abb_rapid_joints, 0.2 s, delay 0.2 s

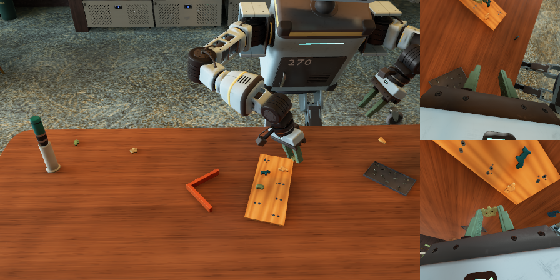R joints 119 41 -95 92 -76 66 -77, 557 -146 105, 1 39 -92, -82 -52 -23, 34. L joints 118 48 -77 118 -75 72 -10, 447 102 215, 0 -50 -86, -98 -15 9, 40. Torso joints 365. Base. Camera 1445 -440 893, -78 1 -63, 2 100 0
T_ROB_R: MoveAbsJ [119.1,41.1,-95.4,92.4,-75.7,66.1,-77.3], vmax, fine, tool0;
T_ROB_R: g_MoveTo 33.8;
T_ROB_L: MoveAbsJ [118.4,48.0,-77.3,117.8,-75.2,72.3,-10.4], vmax, fine, tool0;
T_ROB_L: g_MoveTo 40.3;
Set_torso [365.5];
Set_base [0.0,0.0,0.0];

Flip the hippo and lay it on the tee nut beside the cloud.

T_ROB_R: MoveAbsJ [121.2,35.0,-99.2,85.9,-83.0,75.0,-95.7], vmax, fine, tool0;
T_ROB_R: g_MoveTo 25.9;
T_ROB_L: MoveAbsJ [118.4,48.0,-77.3,117.8,-75.1,72.3,-10.5], vmax, fine, tool0;
